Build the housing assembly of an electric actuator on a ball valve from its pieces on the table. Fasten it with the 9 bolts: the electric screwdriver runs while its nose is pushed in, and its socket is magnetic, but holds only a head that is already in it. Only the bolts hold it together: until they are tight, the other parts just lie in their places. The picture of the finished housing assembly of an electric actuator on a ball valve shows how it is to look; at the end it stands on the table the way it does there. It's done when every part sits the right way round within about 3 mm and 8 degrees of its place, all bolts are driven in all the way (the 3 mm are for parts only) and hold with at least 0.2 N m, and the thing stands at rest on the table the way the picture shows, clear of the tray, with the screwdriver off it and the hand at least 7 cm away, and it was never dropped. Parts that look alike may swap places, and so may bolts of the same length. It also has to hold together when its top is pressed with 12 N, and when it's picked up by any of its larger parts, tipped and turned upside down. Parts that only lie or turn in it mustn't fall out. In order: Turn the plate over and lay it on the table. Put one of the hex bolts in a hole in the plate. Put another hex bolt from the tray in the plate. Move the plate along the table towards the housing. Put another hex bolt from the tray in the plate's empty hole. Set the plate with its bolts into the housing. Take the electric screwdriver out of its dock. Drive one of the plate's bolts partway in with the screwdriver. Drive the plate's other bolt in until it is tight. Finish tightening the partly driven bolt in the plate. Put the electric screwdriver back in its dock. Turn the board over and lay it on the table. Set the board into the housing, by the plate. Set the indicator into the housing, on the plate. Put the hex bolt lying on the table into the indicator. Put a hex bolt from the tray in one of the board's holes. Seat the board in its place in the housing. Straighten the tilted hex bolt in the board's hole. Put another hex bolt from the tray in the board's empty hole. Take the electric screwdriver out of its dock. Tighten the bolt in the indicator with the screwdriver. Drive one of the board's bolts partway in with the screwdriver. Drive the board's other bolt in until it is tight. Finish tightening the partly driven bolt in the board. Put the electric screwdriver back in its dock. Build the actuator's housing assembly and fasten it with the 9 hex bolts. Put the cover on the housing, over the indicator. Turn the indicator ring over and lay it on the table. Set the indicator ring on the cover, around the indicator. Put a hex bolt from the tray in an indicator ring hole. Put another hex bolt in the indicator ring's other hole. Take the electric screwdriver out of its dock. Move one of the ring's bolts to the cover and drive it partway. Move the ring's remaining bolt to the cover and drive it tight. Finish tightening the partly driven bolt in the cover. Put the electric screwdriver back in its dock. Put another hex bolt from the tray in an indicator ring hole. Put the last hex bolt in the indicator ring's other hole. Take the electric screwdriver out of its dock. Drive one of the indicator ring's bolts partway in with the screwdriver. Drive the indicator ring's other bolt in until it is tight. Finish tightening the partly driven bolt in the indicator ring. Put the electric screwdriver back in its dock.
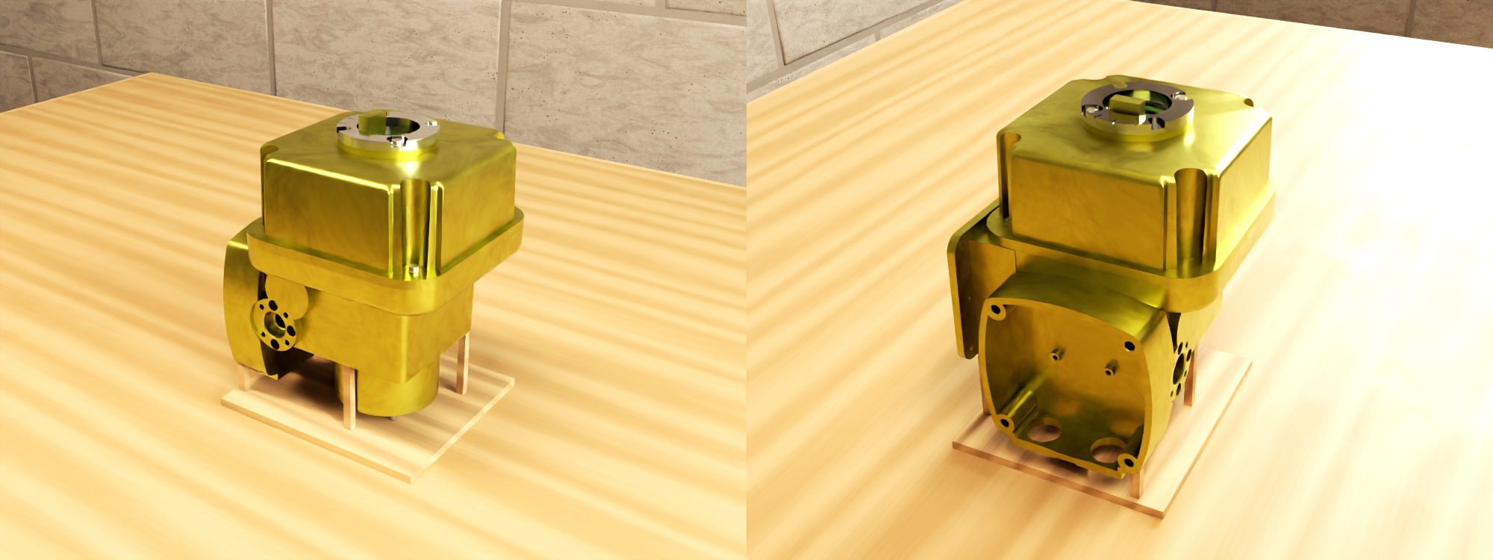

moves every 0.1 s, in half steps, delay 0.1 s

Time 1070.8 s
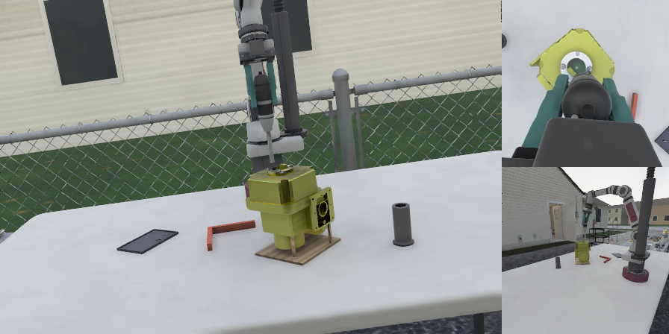C513 R504539551502595469400500494036

R487504480
R488502482
R491500488
R494500491
hold
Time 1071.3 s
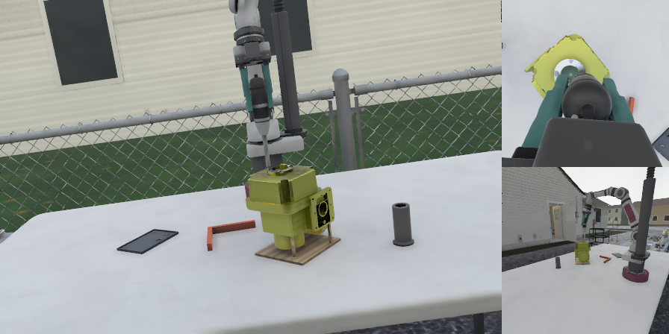C513 R501540547502595469400500494036

hold
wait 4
R500500500
R500502500
hold
R500500502
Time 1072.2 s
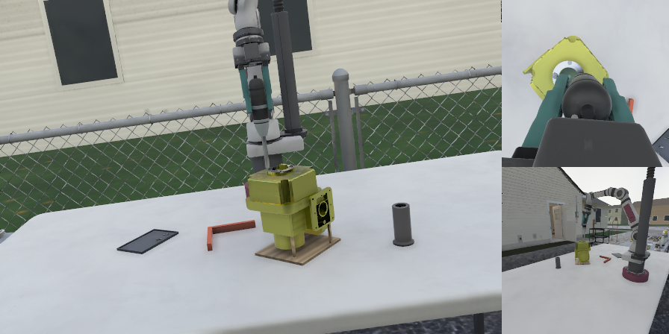C513 R501541546502595469400500494036

R500500500
R500500500
hold
R500500500
hold
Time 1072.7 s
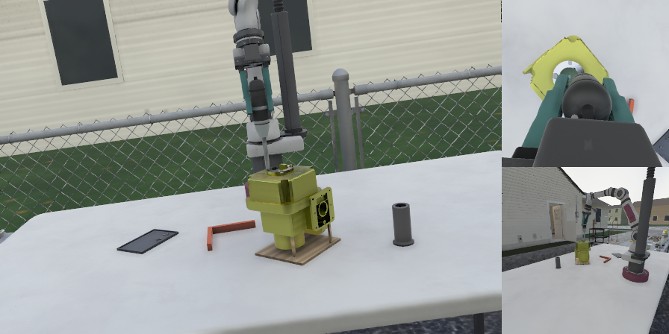C513 R501541546502595469400500494036

R500500500
hold
hold
hold
hold
